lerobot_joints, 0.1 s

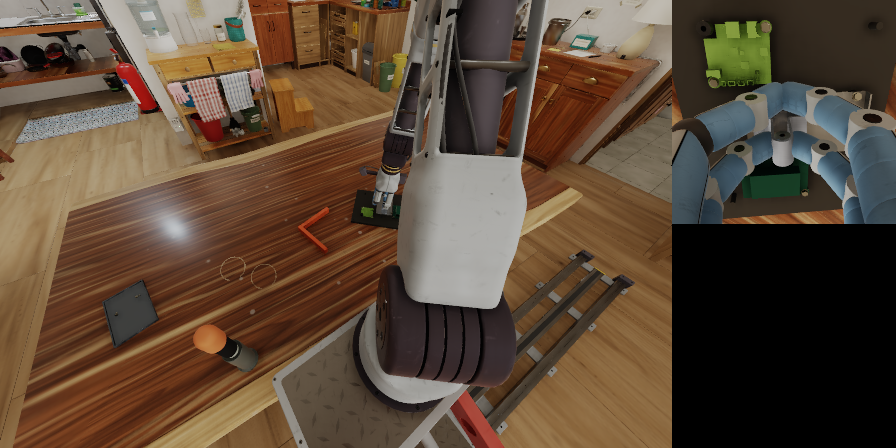R joints 40 36 122 10 17 -5, 664 -298 805, 10 -2 -99, 71 -70 9, 0, tips 18 -4 145, 18 3 145, -18 8 146, -18 -11 146. Torso joints 389. Base. Head -34 50. Camera 284 147 1356, 53 -36 -77, -56 -83 0
{"j1.pos": 40.2, "j2.pos": 35.8, "j3.pos": 122.4, "j4.pos": 10.3, "j5.pos": 16.7, "j6.pos": -5.1, "grip.pos": 0, "thumb_x.pos": 18.4, "thumb_y.pos": -4.4, "thumb_z.pos": 145.4, "index_x.pos": 18.4, "index_y.pos": 3.3, "index_z.pos": 145.4, "middle_x.pos": -18.4, "middle_y.pos": 7.9, "middle_z.pos": 146.0, "ring_x.pos": -18.4, "ring_y.pos": -11.4, "ring_z.pos": 146.2, "t1.pos": 389.0, "forward.pos": 0.0, "left.pos": 0.0, "turn_left.pos": 0.0, "pan.pos": -34.1, "tilt.pos": 50.0}

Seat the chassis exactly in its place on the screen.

{"j1.pos": 40.2, "j2.pos": 35.9, "j3.pos": 122.5, "j4.pos": 10.5, "j5.pos": 16.5, "j6.pos": -5.3, "grip.pos": 0, "thumb_x.pos": 18.4, "thumb_y.pos": 4.7, "thumb_z.pos": 141.1, "index_x.pos": 18.4, "index_y.pos": -10.1, "index_z.pos": 138.6, "middle_x.pos": -18.4, "middle_y.pos": -7.7, "middle_z.pos": 138.4, "ring_x.pos": -18.4, "ring_y.pos": 4.3, "ring_z.pos": 139.3, "t1.pos": 389.0, "forward.pos": 0.0, "left.pos": 0.0, "turn_left.pos": 0.0, "pan.pos": -34.0, "tilt.pos": 50.0}
